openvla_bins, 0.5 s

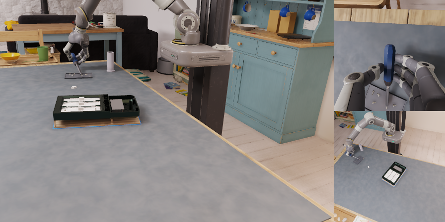R -541 -312 1829, -33 77 55, 84 -3 55, 21, tips 0 -24 175, 30 20 178, 0 20 178, -30 20 178. Base. Camera 490, 5 -93 -37

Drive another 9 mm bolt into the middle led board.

136 133 114 129 128 128 10 128 129 127 128 128 128 128 128 128 128 129 128 128 128 128
